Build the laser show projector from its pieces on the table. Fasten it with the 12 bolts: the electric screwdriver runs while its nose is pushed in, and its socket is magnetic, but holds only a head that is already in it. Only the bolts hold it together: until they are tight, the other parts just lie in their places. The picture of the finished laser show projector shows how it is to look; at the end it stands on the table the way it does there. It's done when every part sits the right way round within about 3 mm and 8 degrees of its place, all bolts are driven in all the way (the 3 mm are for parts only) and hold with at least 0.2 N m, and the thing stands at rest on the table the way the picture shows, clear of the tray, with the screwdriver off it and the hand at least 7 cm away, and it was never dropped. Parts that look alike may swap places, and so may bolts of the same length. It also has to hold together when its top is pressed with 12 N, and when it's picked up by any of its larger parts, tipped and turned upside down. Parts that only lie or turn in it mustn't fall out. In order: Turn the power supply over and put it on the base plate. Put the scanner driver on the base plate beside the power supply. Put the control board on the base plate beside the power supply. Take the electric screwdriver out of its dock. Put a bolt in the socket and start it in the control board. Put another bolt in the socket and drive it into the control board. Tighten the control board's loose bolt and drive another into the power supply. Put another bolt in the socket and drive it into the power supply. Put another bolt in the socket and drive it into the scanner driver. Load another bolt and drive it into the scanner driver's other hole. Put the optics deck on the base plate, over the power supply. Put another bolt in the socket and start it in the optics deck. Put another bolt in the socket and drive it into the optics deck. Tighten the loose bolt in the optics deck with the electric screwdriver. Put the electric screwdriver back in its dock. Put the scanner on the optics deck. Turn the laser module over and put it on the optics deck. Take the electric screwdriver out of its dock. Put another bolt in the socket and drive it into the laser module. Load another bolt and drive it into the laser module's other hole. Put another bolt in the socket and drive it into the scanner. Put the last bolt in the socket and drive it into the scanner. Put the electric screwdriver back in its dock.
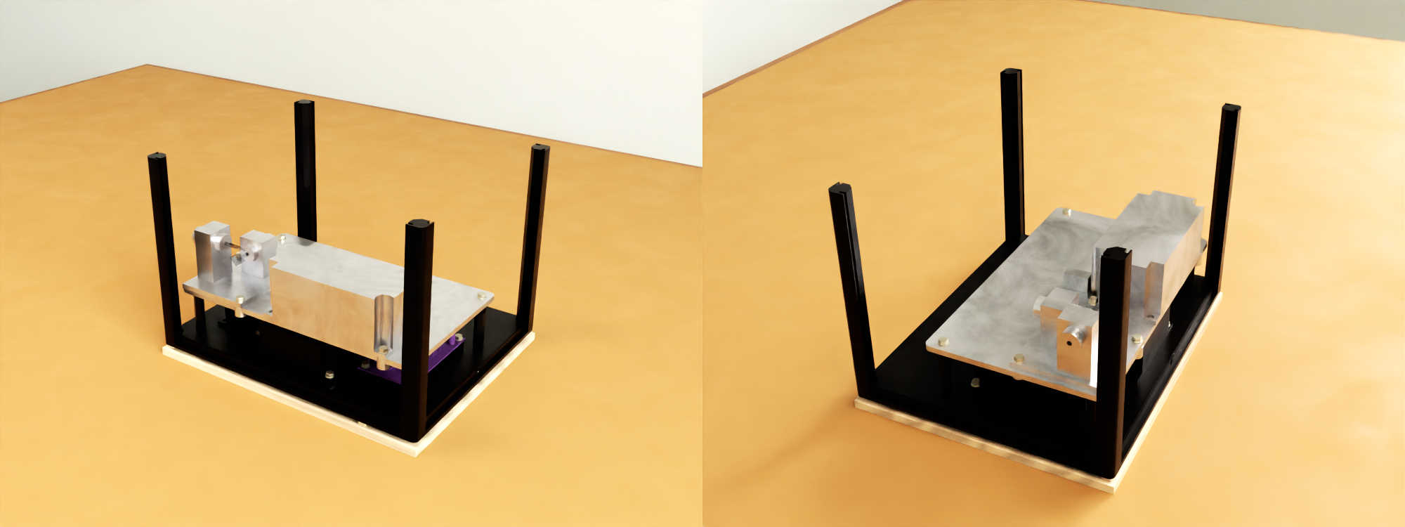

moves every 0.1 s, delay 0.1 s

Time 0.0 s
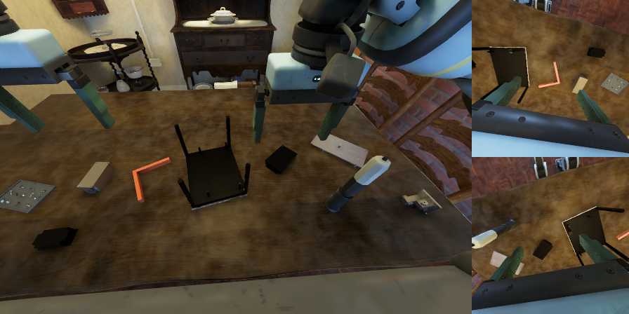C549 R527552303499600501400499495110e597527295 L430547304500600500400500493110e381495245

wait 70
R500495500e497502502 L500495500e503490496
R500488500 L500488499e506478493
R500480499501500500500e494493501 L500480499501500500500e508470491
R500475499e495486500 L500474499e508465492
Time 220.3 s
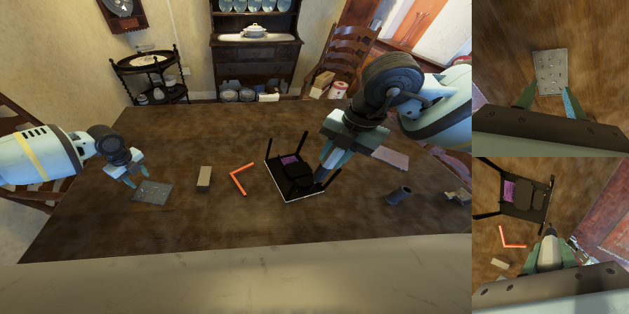C549 R565587316500600498570498428033e630550279 L409637331500600500545500589046e372554267

L494532516501486500494
L495524513501489500494
L496518509501492500494
L497512506500495500494
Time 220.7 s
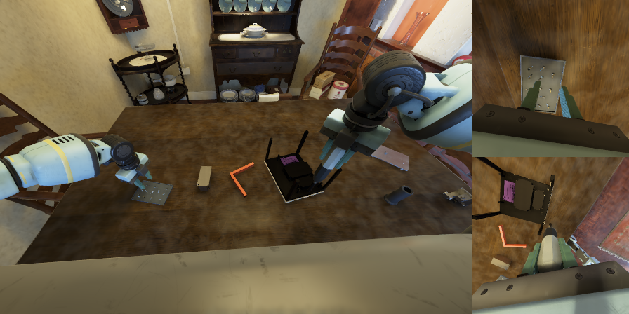C549 R565586316500600498570498428033e630550279 L406650337500600500526500597035e378560272

L499507502500498500494
L499503500500499500494
L500500500501500500494
L500499500501500500494
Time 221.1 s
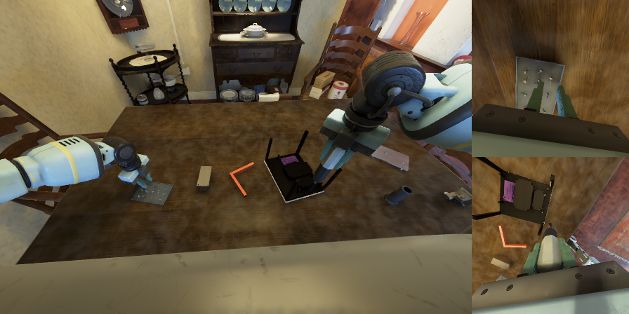C549 R565586316500600498570498428033e630550279 L405653338500600500523500597023e380562273

L500500500500500500494
L500500500500500501494
L500500500500500500494
L500500500500500500496
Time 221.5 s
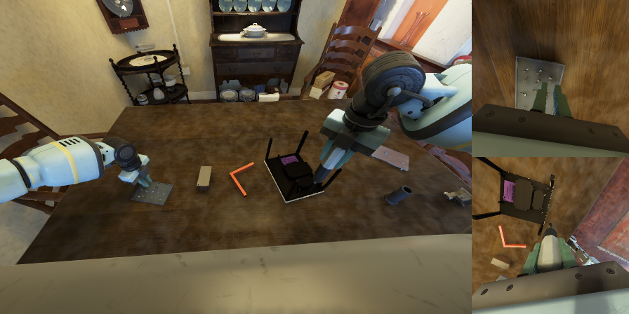C549 R565587316500600498570498428033e630550279 L405653338500600501523500597011e380562273

hold
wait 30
L500502499500499500500
L500504499
L500505499500499500500
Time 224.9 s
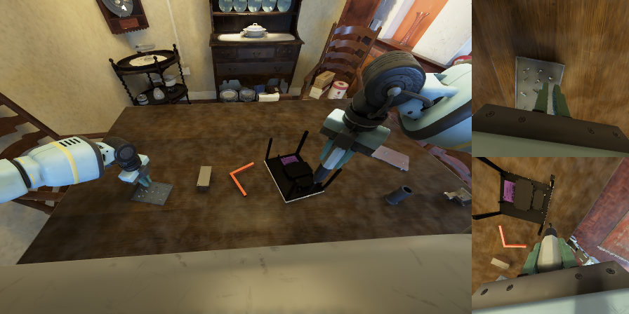C549 R565587316500600498570498428033e630550279 L405653338500600500522500597010e380563273

L500505500500499500500
L500505500500499500500
L500505500500499500500
L500506500500499500500
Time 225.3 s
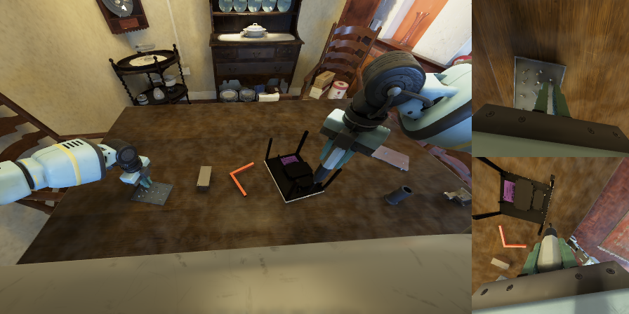C549 R565587316500600498570498428033e630550279 L405656338500600500521500598010e380564273

L500506500
L499505500
L499505500
L500505500
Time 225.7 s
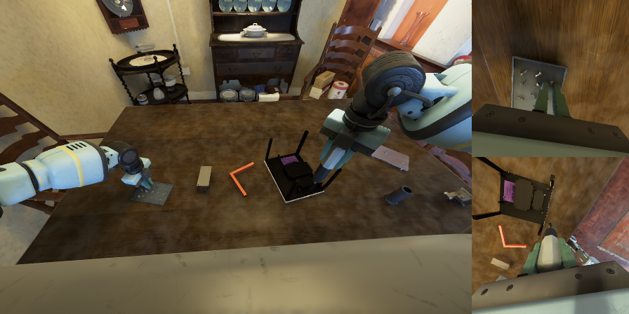C549 R565587316500600498570498428033e630550279 L405658338500600500520500598010e381565274

L501505500
L500500500
hold
L500500500
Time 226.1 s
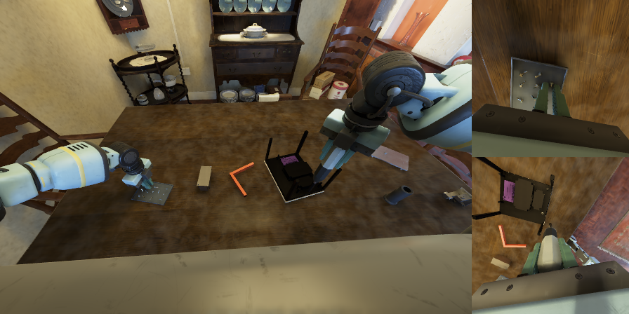C549 R565587316500600498570498428033e630550279 L405659338500600500520500598010e381566274

hold
hold
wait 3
L500501499500500500490
hold
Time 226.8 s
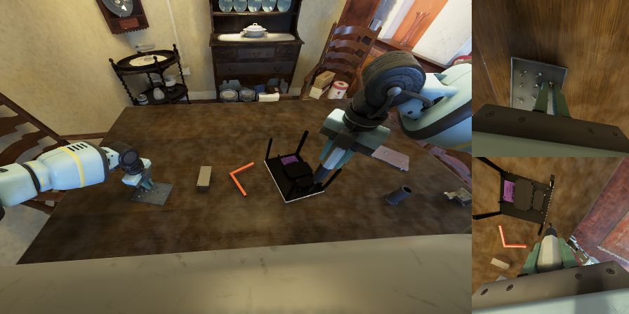C549 R565586316500600498570498428033e630550279 L405659338500600500520500598010e381566274

hold
hold
hold
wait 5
L500499499
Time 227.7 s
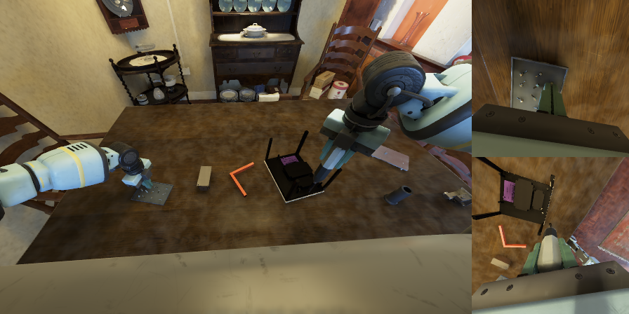C549 R565587316500600498570498428033e630550279 L405659338500600501520500598002e381566274

L500495499
L500489500
L500484501
L500485501
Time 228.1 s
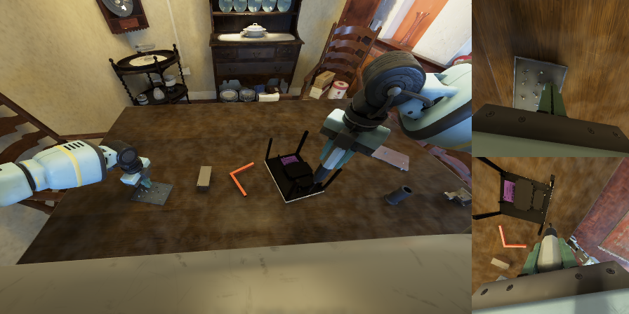C549 R565586316500600498570498428033e630550279 L405656337500600501520500598002e380565273

L500490500
L500495500
hold
L500499500
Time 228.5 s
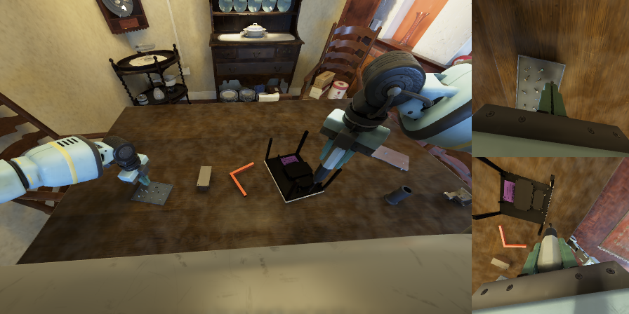C549 R565586316500600498570498428033e630550279 L405652338500600500520500598002e379562273

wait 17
L500500500500499500500
R498499498500496501500 L502500500500496499500
R495499496500492501500 L506499499500493498500
R493499494500485502500 L512498498500487497500
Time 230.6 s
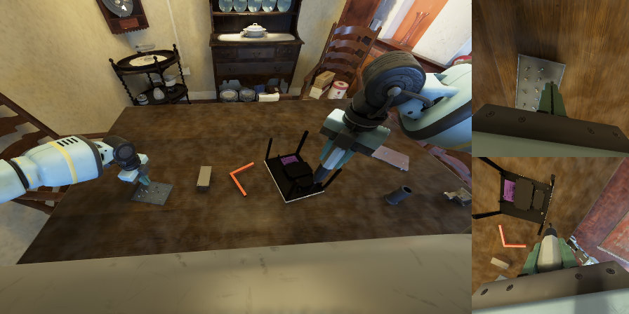C549 R565587316500600498571499430033e631550279 L406652338500600500517500599002e379562273

R490499491500478503500 L517497498500480495500
R487499487501471505500 L523496497499473493500e500499500
R484499484502465506500 L529496496497468492500
R482499481503458507500 L533495496496462491500
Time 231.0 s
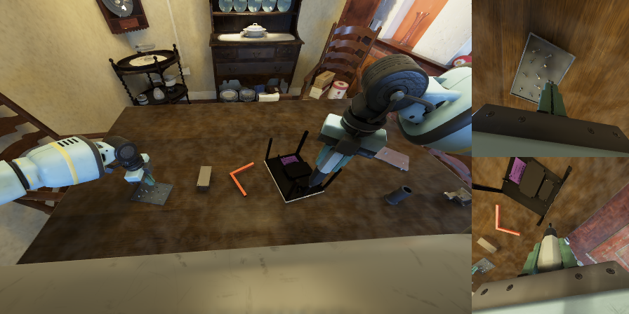C549 R561587312496600498590503456033e631551279 L413651337507600501488500599002e379563272

R481501479504454507500 L535495495494457489500
R480501479506453508500 L535494494492455488500e500502499
R479500480507452508500 L536494494490455488500
R480501481509452508500 L536495493488456489500
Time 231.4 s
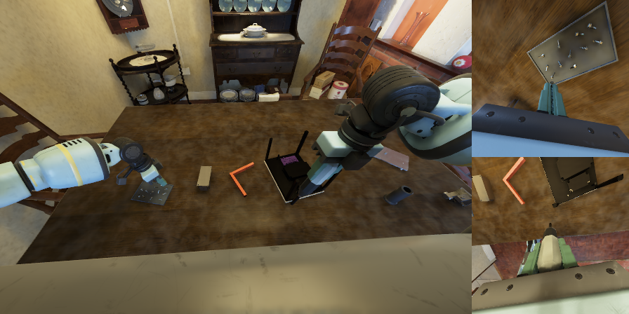C549 R553587303486599498597514521033e631553278 L427649335522598501434514574002e379564272

R480502484510452508500e499505501 L535497493486456489500
R480502489511453508500 L535496492485457488500
R480502494512453508500 L535495491484457488500e501504500
R480503500514453508500 L536497491481458488500
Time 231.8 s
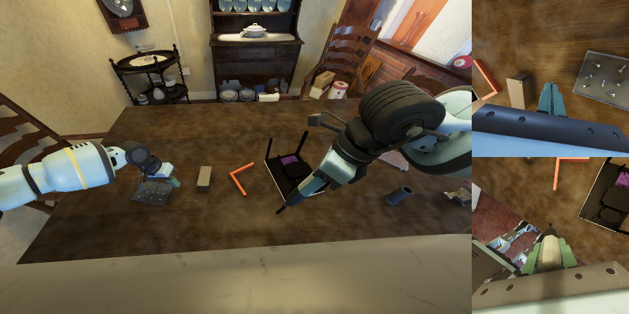C549 R544588296475597499556515581033e630556278 L443647331537593501408536514002e380567272

R480503506515454509500 L537498490479459487500
R481504514516454509500e493509506 L537500488478460487500e504507501
R482505520518454509500 L535499488477461488500
R481505523520455509500 L535499487475462488500
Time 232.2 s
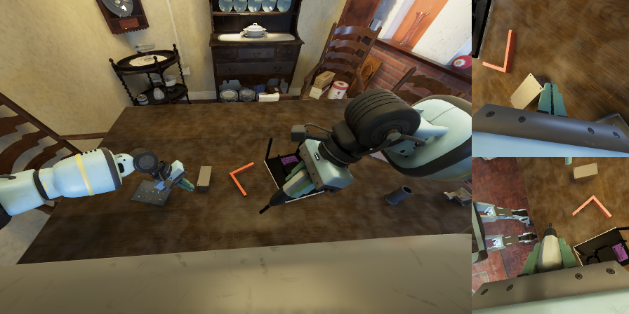C549 R535591299464593498489498599033e627560281 L459646327552585502428546448002e381569273

R481504524520456509500 L534500487474464488500
R481503524522457509500 L533498488475468489500
R481505524523458509500 L530498490477472490500
R481507522522462508500e488509509 L526498492480478491500e506504505
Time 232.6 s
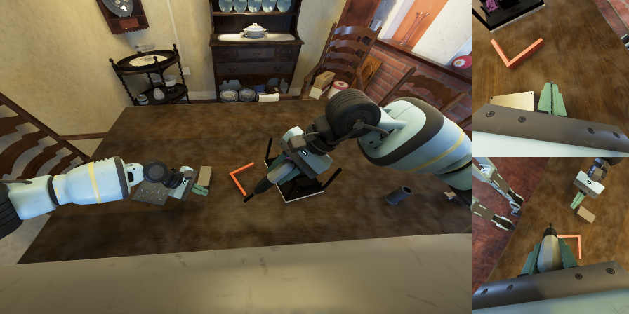C549 R527593309453588498434466567033e622566285 L474645321565576503475526407002e384573273

R482508519520467507500 L521498494484483493500
R484508516517473506500 L514497497489488496500
R487509513514479505500 L509498497494493497500
R490509508510486503500 L504499498497497499500
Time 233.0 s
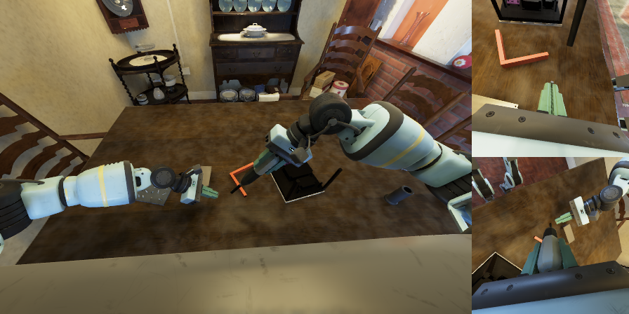C549 R519597318444583497417445514033e616570288 L483644318572570504503502400002e386574275

R492507505506492502500
R494504503502496502500 L500500500500500500500
R496503501
hold
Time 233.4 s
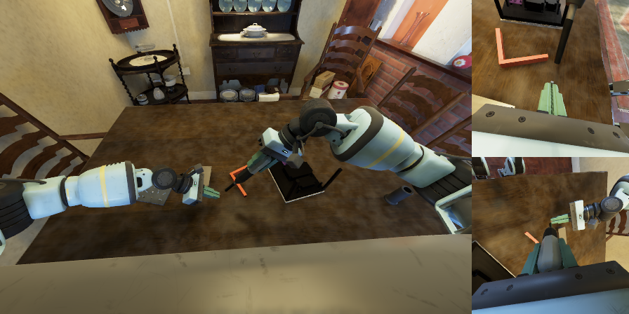C549 R515600321442581497419442496033e614573289 L485644318572569504506500400002e387574275

hold
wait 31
R499500500
R497501500
R494505500
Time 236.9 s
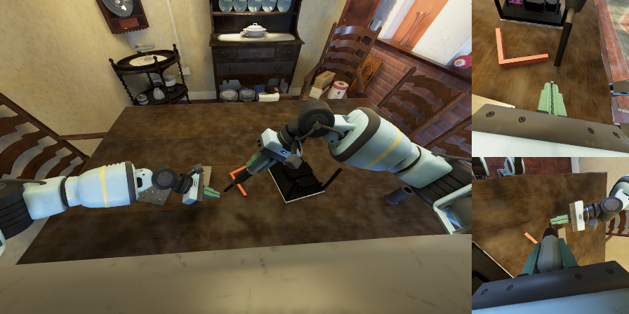C549 R515601321442581496419442496033e613573290 L484644318572569504506500400002e386574275

R491509500
R491510499
R492507498
R494505499
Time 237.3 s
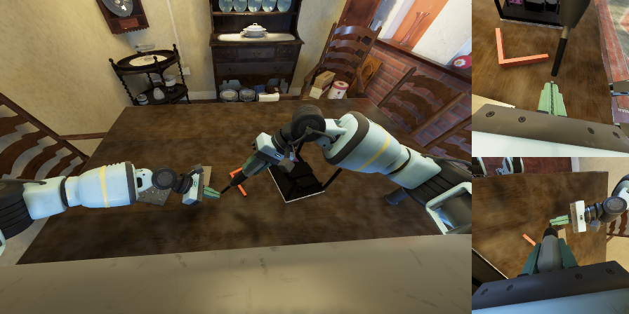C549 R511605320442581496419442496033e611575290 L484644318572569504506500400002e387574275

R496504499 L500499500
R497504500
R497503500 L500499500
R497504499
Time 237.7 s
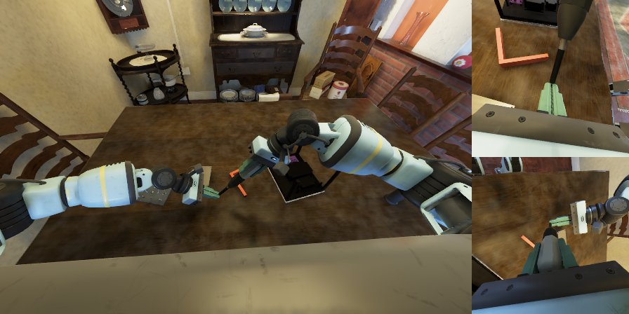C549 R509607320442581496419442496033e609576291 L484644318572569504506500400002e386574275

R497504499
R498504499
hold
R498503499
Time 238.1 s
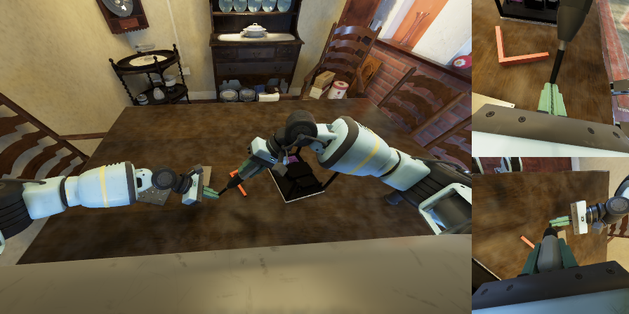C549 R508608320442581496419442496033e609577291 L484644318572570504506500400002e386574275

hold
R499501499
R501499499
R501498499
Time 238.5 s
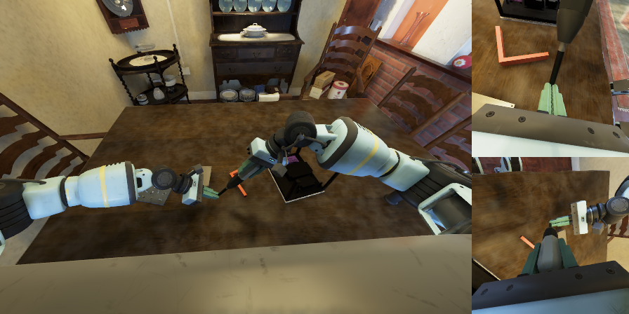C549 R508608320442581496419442496033e609577291 L484644318571570504506499400001e386574275

R501498499
R501498499
hold
hold
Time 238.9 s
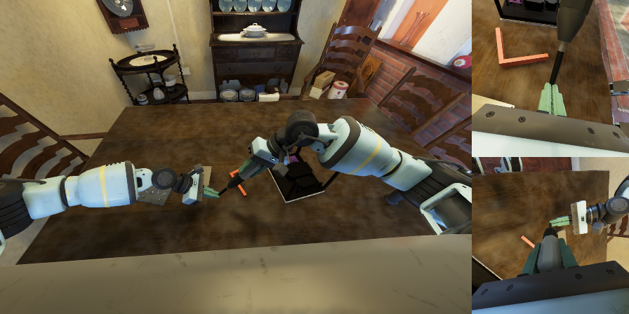C549 R509607320442581497419442496033e609577291 L484644318572569504506500400001e387574275

hold
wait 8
L500500500500500500523
hold
hold
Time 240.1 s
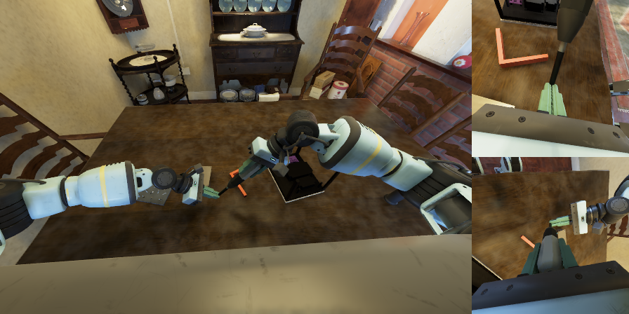C549 R509608320442581497419442496033e609577291 L484644318572569504506500400006e387574275

hold
hold
hold
hold
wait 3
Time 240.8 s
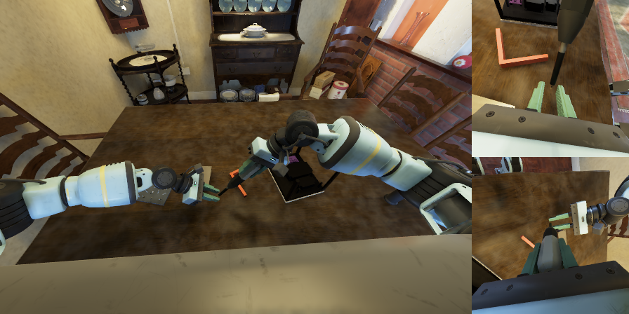C549 R509608320442581496419442496033e609577291 L484644318572569504506500400024e387574275

hold
hold
hold
R500499500
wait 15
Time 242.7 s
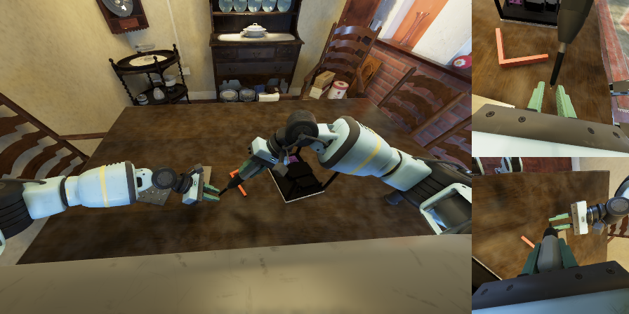C549 R509608320442581496419442496033e609577291 L484644318572569504506500400024e387574275

hold
hold
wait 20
R501497500 L499502500
R502496500 L498504500500500500497
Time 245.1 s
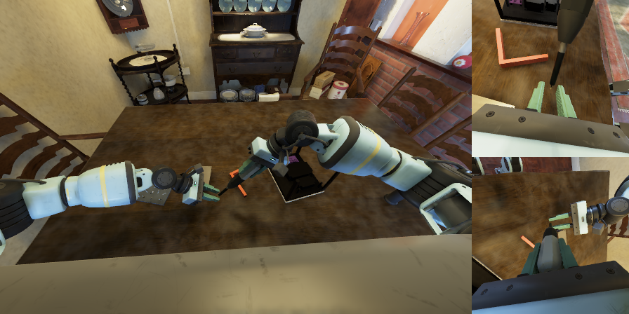C549 R509608320442581496419442496033e609577291 L484644318572569504506500400024e387574275

R504494500 L493506500500500501507
R507492501501500500500 L487507501499499503504
R512489504501500499500 L478507503498498507500
R518489508500500497500 L470508506498498510507
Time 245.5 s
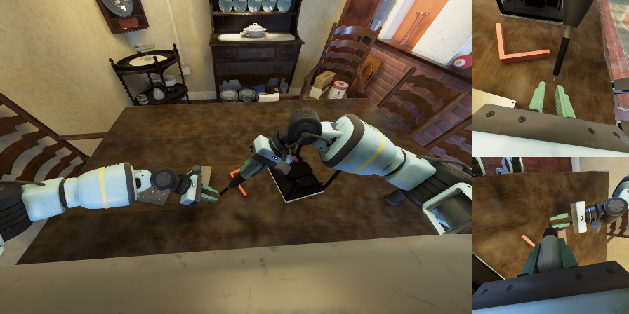C549 R511606320442581497419442496033e610576290 L481646318571570504506499400018e386575274

R523489513500500496500 L462508509497498514500
R527490517500500495500 L455507511497497517497
R529492521501500494500 L449504513497496520500e495477504
R529495522501500492500 L444503513496495522500
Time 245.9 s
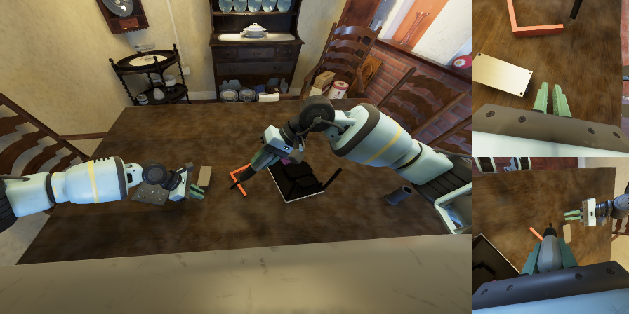C549 R520601325447585497415447496033e614571290 L465649321555583503511497401012e383569274

R531495524501500492500 L442501514496495522500
R532495523501500492500 L443501512496495522500e500482505
R533496524501500491500 L449502512497496521500
R532498525501500491500 L457502511498496518503
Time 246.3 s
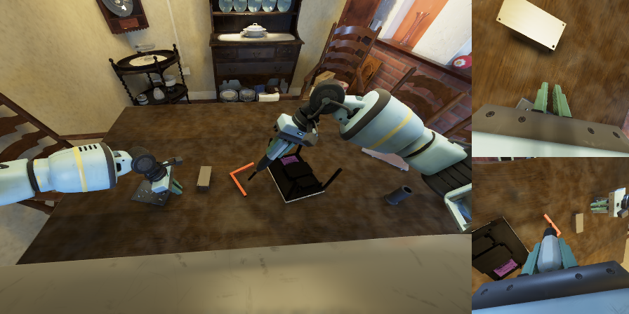C549 R534600335458591498409458495033e615566291 L441650327526597501519496402012e381560276

R531499525500500492500 L466503508499497514500
R531497525501500492500 L474502507500498511495
R532497524501500491500 L483503505499498508500
R533498524501500491500 L491503503499499504500
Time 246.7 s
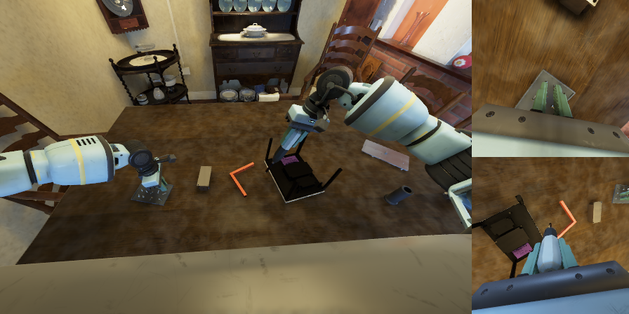C549 R548599346470596498405470494033e614562292 L425651331504600500524499403010e382558277

R533498524501500491500 L496502501500500502500
R532498523501500491500
R531499522501501492500
R531500521501501492500
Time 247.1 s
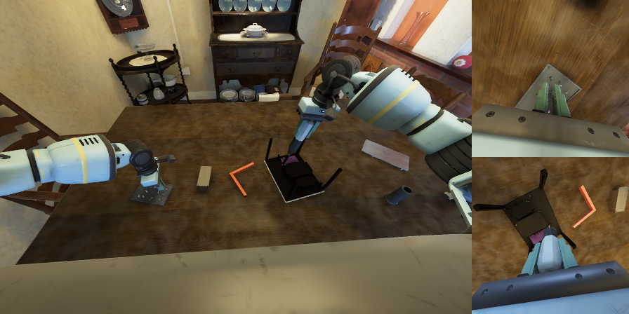C549 R562599357484599499401484494033e612558295 L422652332500600499525499403010e383558278

R527501518501500493500
R522503515501499494500
R517503512501500495500
R513503509500500496500
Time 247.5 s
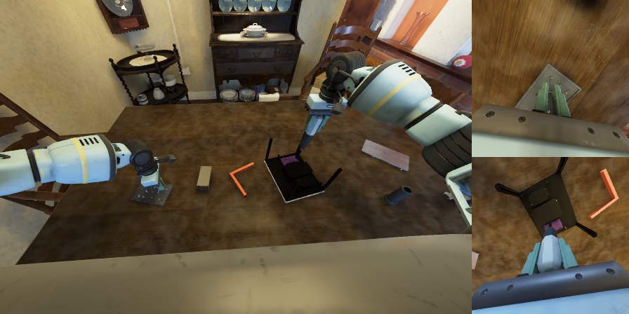C549 R574600365494600500400494494033e609556297 L422652332500600499525499403010e383558278

R508503505500500498500
R503503503
R501502501
hold
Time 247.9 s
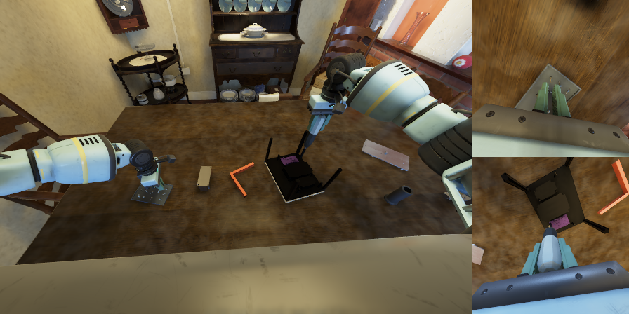C549 R578602368498600500400498494033e608555298 L422652332500600499525499403010e383558278

hold
R500498500500500499500
hold
hold
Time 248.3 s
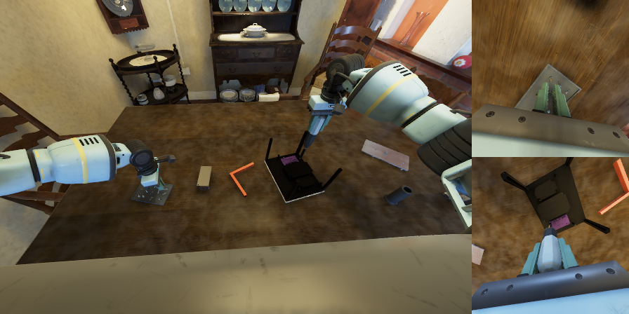C549 R578602368498600500400498494033e608555298 L422652332500600499525499403010e383558278

hold
hold
hold
hold
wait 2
